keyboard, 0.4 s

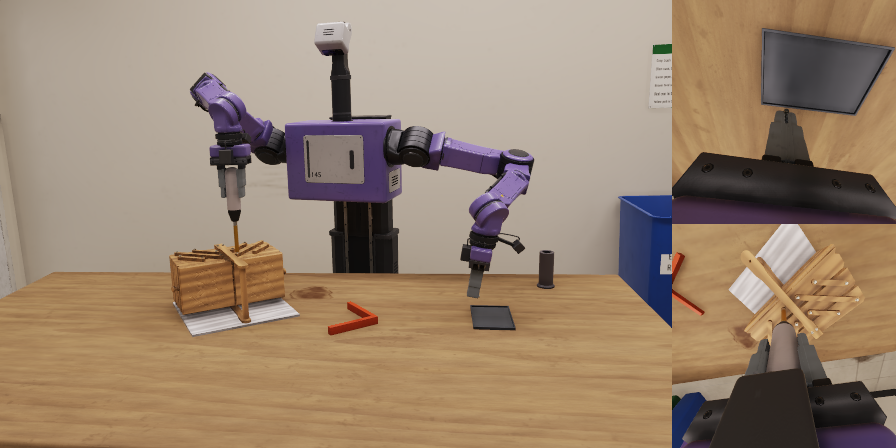R -275 252 1571, -1 100 -1, -99 0 14, 35. L 324 509 1468, -16 99 4, -22 0 -98, 2. Base. Camera 1324, -1 21 98, 100 4 0

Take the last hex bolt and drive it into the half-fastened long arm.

R> x34 L> a53 r14 s4 i7 q21 j7 x2
